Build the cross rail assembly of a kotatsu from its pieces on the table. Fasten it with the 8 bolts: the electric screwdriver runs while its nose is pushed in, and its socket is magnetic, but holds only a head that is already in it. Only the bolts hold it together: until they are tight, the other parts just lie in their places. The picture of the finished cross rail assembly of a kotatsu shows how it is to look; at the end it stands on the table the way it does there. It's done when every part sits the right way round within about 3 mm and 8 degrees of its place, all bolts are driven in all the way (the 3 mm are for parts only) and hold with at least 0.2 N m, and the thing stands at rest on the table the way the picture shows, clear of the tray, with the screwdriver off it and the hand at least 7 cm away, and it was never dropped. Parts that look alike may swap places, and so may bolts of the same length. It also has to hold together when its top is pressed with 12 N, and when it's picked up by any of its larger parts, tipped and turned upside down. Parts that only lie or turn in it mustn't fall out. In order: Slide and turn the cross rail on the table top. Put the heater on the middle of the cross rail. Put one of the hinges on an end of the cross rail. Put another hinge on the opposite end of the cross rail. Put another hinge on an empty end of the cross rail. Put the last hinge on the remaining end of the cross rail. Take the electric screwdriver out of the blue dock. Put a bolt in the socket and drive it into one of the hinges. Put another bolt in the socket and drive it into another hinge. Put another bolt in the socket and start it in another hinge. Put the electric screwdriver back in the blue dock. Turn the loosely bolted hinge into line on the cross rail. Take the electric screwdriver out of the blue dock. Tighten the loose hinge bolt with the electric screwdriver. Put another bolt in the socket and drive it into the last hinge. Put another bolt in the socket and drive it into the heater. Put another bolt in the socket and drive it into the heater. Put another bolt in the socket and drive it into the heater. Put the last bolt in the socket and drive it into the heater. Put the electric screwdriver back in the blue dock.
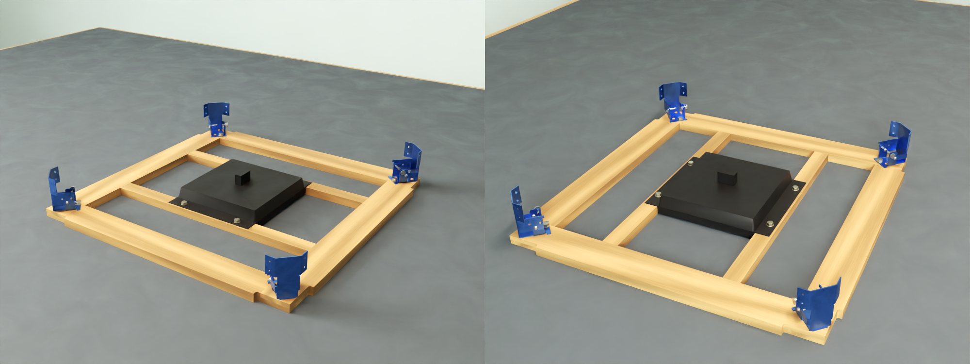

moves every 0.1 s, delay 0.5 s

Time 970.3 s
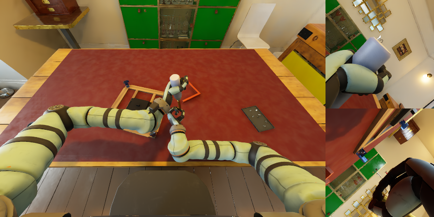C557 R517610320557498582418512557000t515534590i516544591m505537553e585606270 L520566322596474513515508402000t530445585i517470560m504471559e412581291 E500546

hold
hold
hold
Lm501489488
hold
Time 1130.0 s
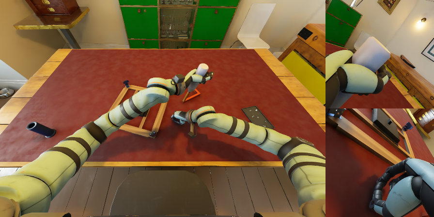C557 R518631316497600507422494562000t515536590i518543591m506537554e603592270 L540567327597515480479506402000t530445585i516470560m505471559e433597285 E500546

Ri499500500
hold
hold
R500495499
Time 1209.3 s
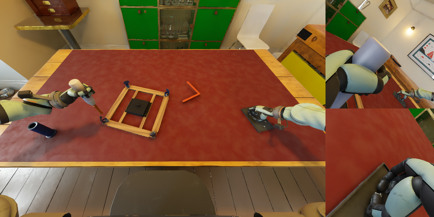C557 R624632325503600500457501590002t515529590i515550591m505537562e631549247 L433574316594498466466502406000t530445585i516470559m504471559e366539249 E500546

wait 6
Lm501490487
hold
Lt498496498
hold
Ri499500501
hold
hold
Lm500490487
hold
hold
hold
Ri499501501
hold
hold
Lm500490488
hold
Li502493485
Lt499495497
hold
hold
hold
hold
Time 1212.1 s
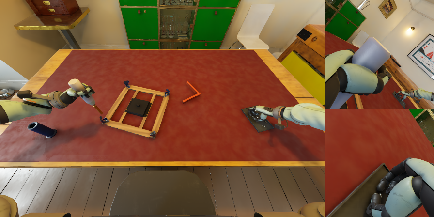C557 R624632325503600500457501590002t515529590i515550592m505537562e631549247 L433574316594498466466503406000t530445586i517470559m505471559e366539249 E500546

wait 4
Ri500502500 Li502492486
hold
hold
Ri499501501
hold
Lm499489488
Li501492486
hold
hold
Lt498495497
Lm501490488
R501500499i499501502
R501501499t500503500i500498501
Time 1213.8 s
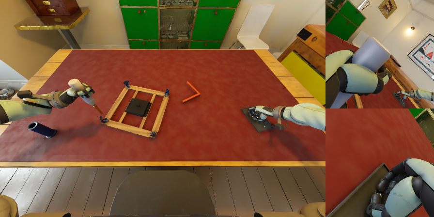C557 R624632325503600500457501590002t515529590i515550591m505537562e631549247 L433574316594498466466503406000t530445586i516470559m504471559e366539249 E500546

Rt500502499i500498499
Rt501505498i501496498m500500497
Rt501505498i501495498
hold
Rm500500497
Rt500502499
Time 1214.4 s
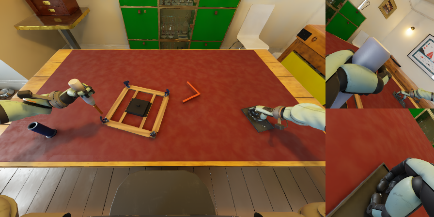C557 R624632326503600500457501590000t515530590i515549591m505537562e631549248 L433574316594498466466503406000t530445586i516470559m505471559e366539249 E500546

Rt500503499i500497499m500500497
Rm500500497
Lt498495496
Rm500500498
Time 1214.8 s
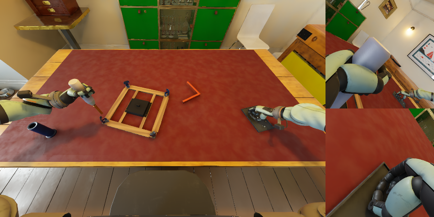C557 R624632325503600500457501590000t515534589i516546590m505537559e631549247 L433574315594498466466503406000t530445586i516470559m505471559e366539249 E500546

Rm500500498 Li502492486
hold
Rm500501498
R500498499 L502498499
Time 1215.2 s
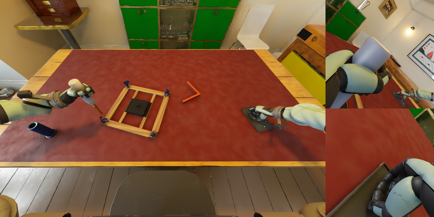C557 R624632325503600500457501590000t515534589i516545590m505537555e631549247 L433574316594498466466503406000t530445585i516470559m505471559e366539249 E500546

R500494499 L506498499t499496498
R500488499 L513497498501501499500
R500481498t500504499i501497499 L524497497501503498500
R497476497501498500500 L534498497501504498500
R485477497506493497500i501496499 L542496498501505498500
R472483496511488494500t500504498 L547494498501506498500t498496498
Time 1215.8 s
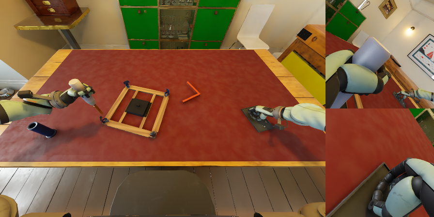C557 R624631325503600500457501590000t515534589i516545590m505538553e631548247 L434574316594498466466503406000t530445585i517470559m505471559e366539249 E500546

R463489496514485492500i500495498 L548494497501506498500
R458495496516483491500 L547495496501505497500
R456497495517481491500 L548495497502505497500e517517531
R456497495517481491500t501505497e499499506 L548495498502505498500
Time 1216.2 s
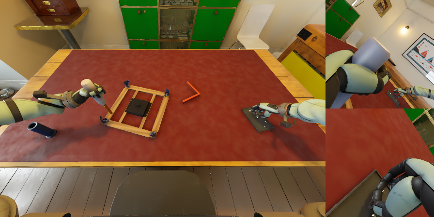C557 R621623325505600505453499588000t515534590i516545591m505538552e631541244 L449573315592494460460505408000t530445585i517470559m505471559e368544255 E500546

R456499496517481491500 L549495498501505498500e524519531
R455499496517481491500 L549495499501505497500
R454498493517481491500 L549493497502505497500
R454501493516481491500 L550496495502505497500
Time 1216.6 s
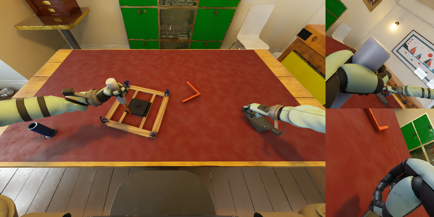C557 R604619323514594531431487571000t515534590i516545591m505538552e631537242 L470571314587491451452509413000t530445585i517470559m505471559e373551268 E500546

R456499495517481490500 L550495497502505498500
R457499495517482490500 L549496498501505498500
R457498496517481491500 L546495497501504497500m499489488
R458498497517481491500 L541496497501504498500
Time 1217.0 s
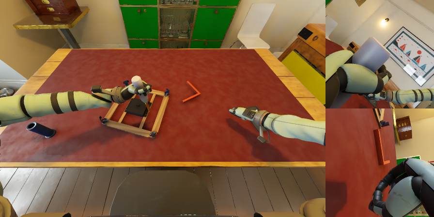C557 R584620321514580558412483544000t515534590i516545591m505538552e631540246 L492570313582487444445513418000t530445585i517470559m505471559e385559281 E500546

R458499497517481490500 L530502497501503499500
R458500497517481490500 L518509498501501499500
R457500496517481490500 L509510499i502492487
R458499497517482491500 L503508499m500489488
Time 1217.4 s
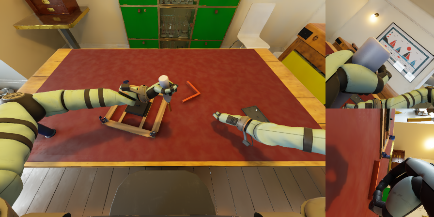C557 R565619319504561579402489513000t515534590i516545591m505538552e629548251 L514568312576484436439517423000t530445585i517470559m505471559e402566292 E500546

R459498497516483491500t500504498 L500504499
R464496497513485492500 Lm501489488
R477492498508490495500i501495497
R490490499
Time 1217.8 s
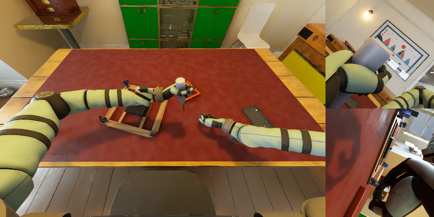C557 R547620318486538591401504483000t515534590i516545591m505538552e626558259 L524571312573483434436519425000t530445585i517470559m504471559e411570296 E500546

R496492499
hold
hold
Li501492486
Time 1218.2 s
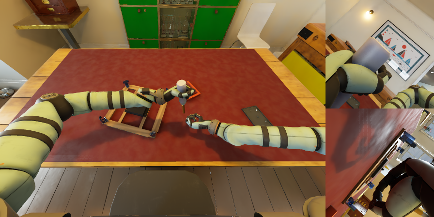C557 R532618318470522593408520465000t515534590i516545591m505538552e621563266 L524573312573483434437519425000t530445585i517470560m505471559e412571295 E500546

hold
hold
hold
hold
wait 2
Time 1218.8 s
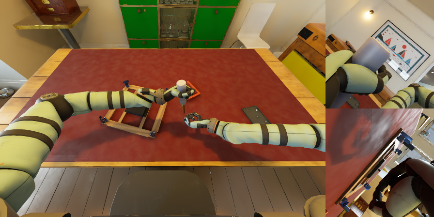C557 R532617318469522593408520465000t515534590i516545591m505538552e621562267 L524573312573483434437519425000t530445585i516470559m505471559e412571295 E500546

hold
hold
hold
hold
Lm499489488
hold
hold
Lt499495497
hold
hold
Lm501490488
Li502492486
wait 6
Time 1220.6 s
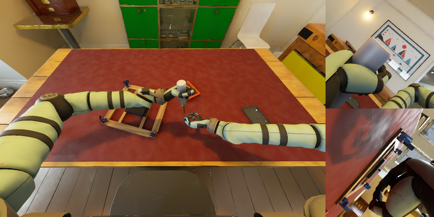C557 R532617318469522593408520465000t515534590i516545591m505538552e621562267 L524573312573483434437519425000t530445585i517470559m505471559e412571295 E500546

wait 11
Lm499489488
hold
Lt498496498
hold
hold
hold
Lm501490488
hold
Ri501495496
hold
Lt498495497
hold
hold
hold
hold
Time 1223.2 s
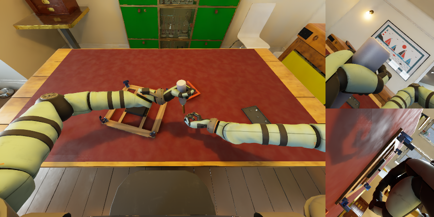C557 R532617318469522593408520465000t515534590i516545591m505538552e621562267 L524573312573483434437519425000t530445586i517470559m505471559e412571295 E500546

hold
hold
hold
hold
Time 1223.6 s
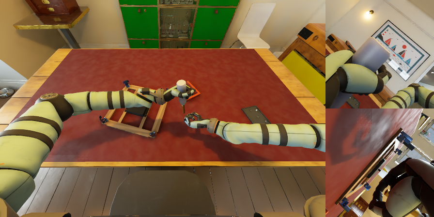C557 R532617318469522593408520465000t515534590i516545591m505538552e621562267 L524573312573483434437519425000t530445586i517470559m505471559e412571295 E500546

Ri501495497
Rt500504499
hold
Lm499490488
Rt501504498
Rt501505497i501496499
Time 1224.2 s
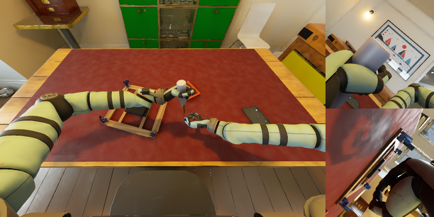C557 R532617318469522593408520465000t515534590i516545591m505538552e621562267 L524573312573483434437519425000t530445586i517470559m505471559e412571295 E500546

hold
Rt500504498
Rt500505497
Lm501490488
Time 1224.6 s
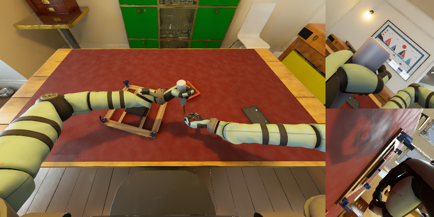C557 R532617318469522593408520465000t515535590i516543590m505538552e621562267 L524573312573483434437519425000t530445586i517470559m504471559e412571295 E500546

Ri500496498
hold
hold
hold
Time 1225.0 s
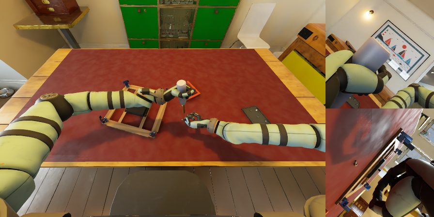C557 R532617318469522593408520465000t515535590i517543591m505538552e621562267 L524573312573483434437519425000t530445586i517470559m504471559e412571295 E500546

hold
hold
hold
Li501492486
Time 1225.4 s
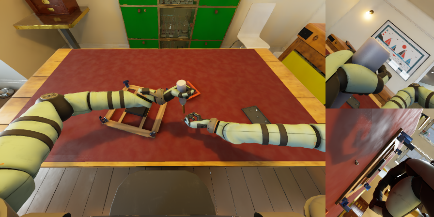C557 R532617318469522593408520465000t515535590i516543591m505538552e621562267 L524573312573483434437519425000t530445586i517470559m505471559e412571295 E500546

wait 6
Lm499490488
hold
hold
hold
hold
Lm501490488
hold
hold
Li502493486
R497499499 Lt499495497
R493500500
R501498499
R504497498
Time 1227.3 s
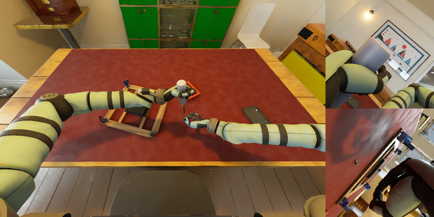C557 R532617318469522593408520465000t515535590i516543591m505538552e621562267 L524573312573483434437519425000t530445586i516470559m505471559e412571295 E500546

hold
hold
hold
hold
hold
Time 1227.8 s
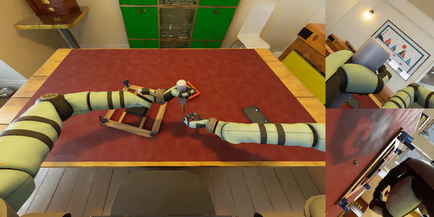C557 R532617318469522593408520465000t515535590i516543591m505538552e621562267 L524573312573483434437519425000t530445586i517470559m505471559e412571295 E500546

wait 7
Lm499490488
hold
hold
hold
hold
hold
Lm501490488
hold
hold
hold
